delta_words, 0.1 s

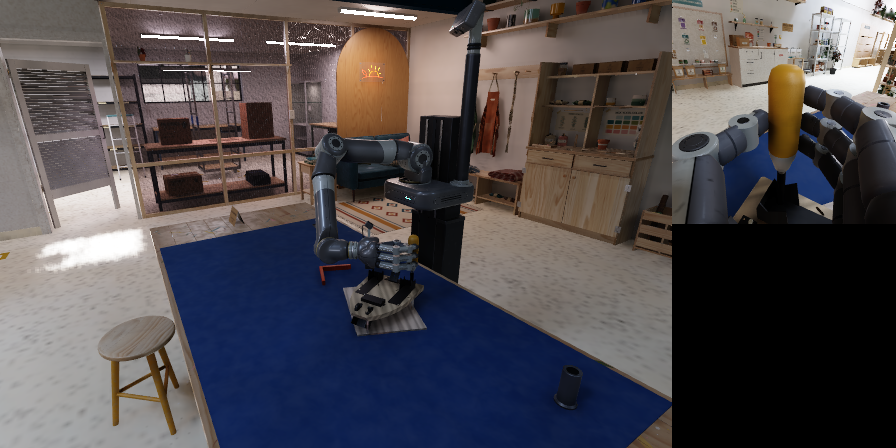R 236 491 1108, 98 -2 -18, -18 0 -98, 28, tips 0 -26 175, 30 26 177, 0 26 178, -30 26 178. Base. Camera 690, -1 33 94, 100 2 0

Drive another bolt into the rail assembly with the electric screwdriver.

R down 4 tipaway 0 close 15t500522492i500488497m500486495r500486495 B500500500
